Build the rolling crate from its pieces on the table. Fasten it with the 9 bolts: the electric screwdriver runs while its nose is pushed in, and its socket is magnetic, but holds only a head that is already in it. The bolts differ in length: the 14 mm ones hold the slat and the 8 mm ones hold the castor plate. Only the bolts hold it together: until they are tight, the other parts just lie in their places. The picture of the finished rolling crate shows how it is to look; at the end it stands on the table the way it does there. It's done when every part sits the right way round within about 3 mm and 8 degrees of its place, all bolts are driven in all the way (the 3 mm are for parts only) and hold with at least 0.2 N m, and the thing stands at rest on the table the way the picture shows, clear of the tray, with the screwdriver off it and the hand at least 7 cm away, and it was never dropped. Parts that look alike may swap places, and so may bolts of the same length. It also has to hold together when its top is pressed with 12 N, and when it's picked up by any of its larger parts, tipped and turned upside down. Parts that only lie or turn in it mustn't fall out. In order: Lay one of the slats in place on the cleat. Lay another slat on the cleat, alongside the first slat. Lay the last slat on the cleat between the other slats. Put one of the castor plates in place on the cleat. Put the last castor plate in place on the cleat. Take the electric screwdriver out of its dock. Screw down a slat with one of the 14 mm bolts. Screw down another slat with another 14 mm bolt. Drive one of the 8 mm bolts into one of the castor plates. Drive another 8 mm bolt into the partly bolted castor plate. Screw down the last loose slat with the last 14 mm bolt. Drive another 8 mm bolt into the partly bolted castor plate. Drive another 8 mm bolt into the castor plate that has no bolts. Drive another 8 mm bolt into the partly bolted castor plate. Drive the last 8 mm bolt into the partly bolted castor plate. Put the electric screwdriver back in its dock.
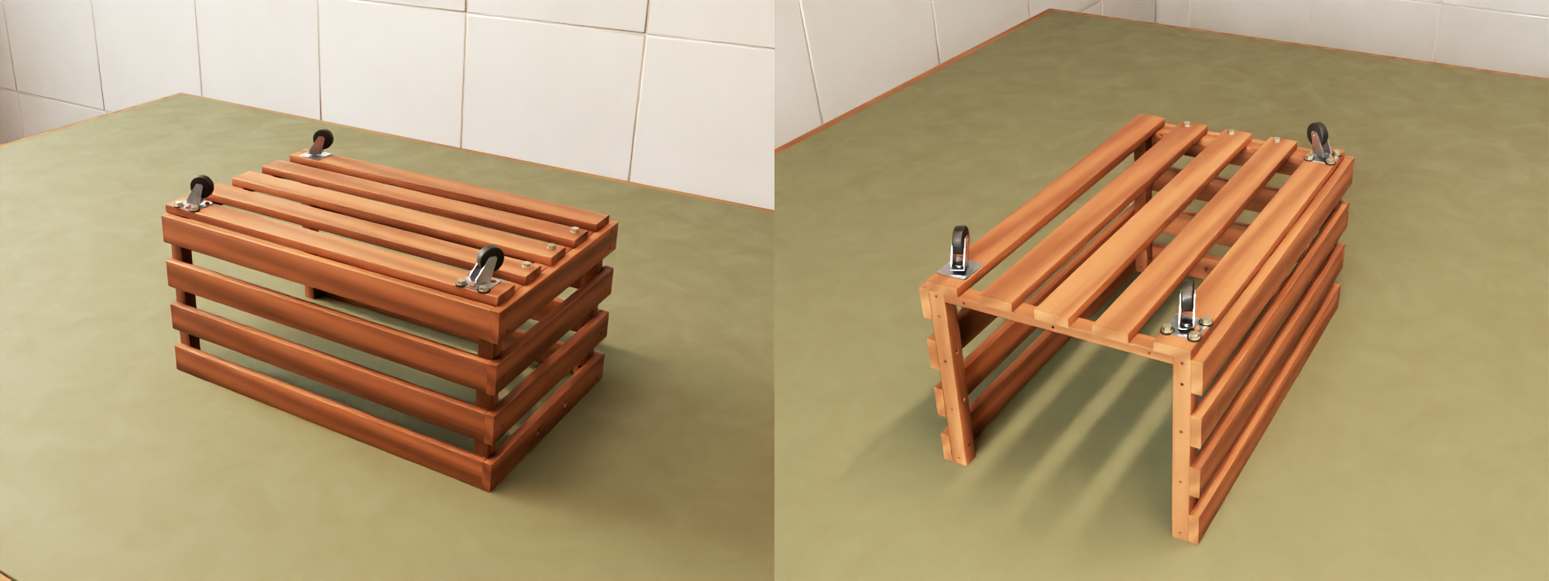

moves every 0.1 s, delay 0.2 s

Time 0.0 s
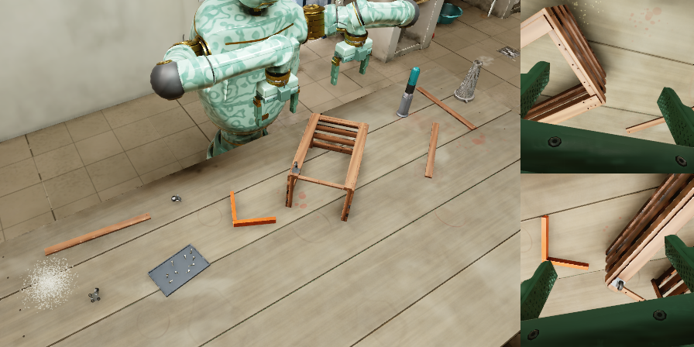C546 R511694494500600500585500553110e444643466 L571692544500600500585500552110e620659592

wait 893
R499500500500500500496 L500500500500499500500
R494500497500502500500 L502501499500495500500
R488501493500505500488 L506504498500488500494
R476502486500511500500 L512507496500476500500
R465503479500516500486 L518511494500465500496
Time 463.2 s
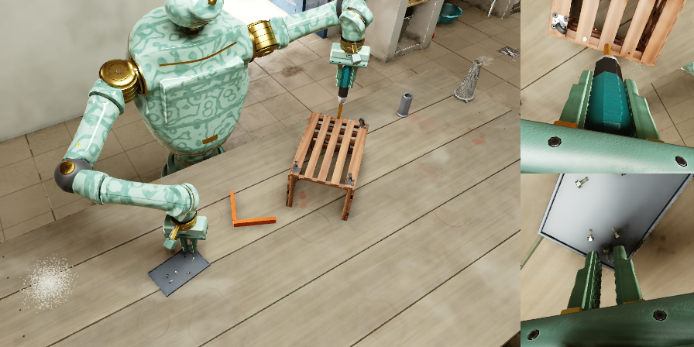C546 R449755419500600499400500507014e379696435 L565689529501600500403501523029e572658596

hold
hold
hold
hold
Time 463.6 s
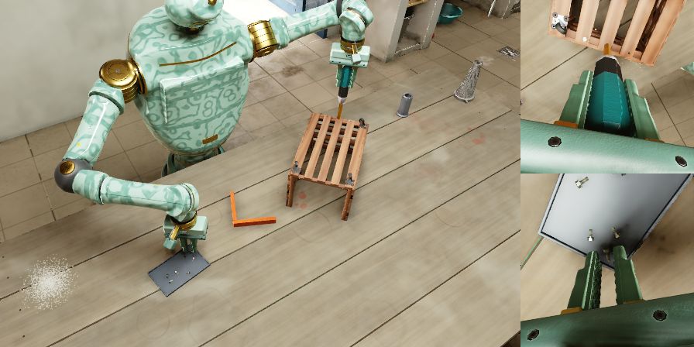C546 R449755419500600499400500507014e379696435 L565689529501600500403501523029e572658596

hold
hold
hold
hold
hold
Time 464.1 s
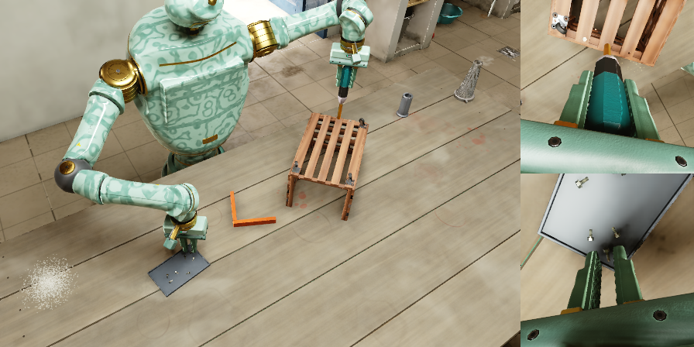C546 R449755419500600499400500507014e379696435 L565689529501600500403501523029e572658596

hold
hold
hold
hold
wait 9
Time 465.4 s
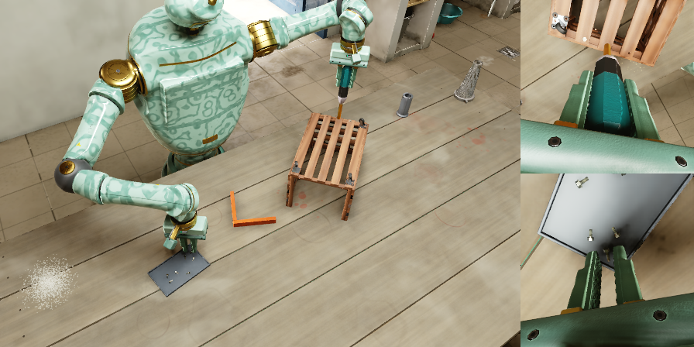C546 R449755419500600499400500507014e379696435 L565689529501600500403501523029e572658596

hold
hold
hold
hold
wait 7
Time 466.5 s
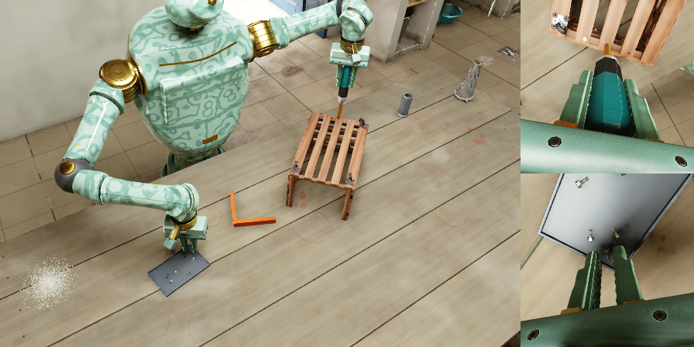C546 R449755419500600499400500507014e379696435 L565689529501600500403501523029e571658596

hold
hold
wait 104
R500500500500499500500 L501502501500500502500
R500499500500497500500 L503499502500500504500
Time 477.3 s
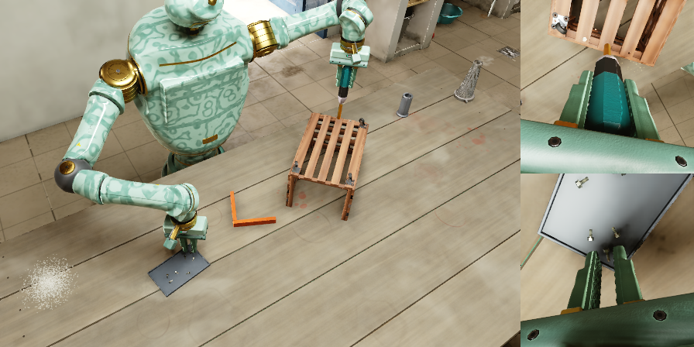C546 R449755419500600499400500507014e379696435 L565689529501600500403501523029e572658596

R501499499500493500500 L507499503499500507500
R501499498500488500500 L511500505497500510500
R500498498500484500500 L514502506496500513500
R500498499500483500500 L514503506497500513500
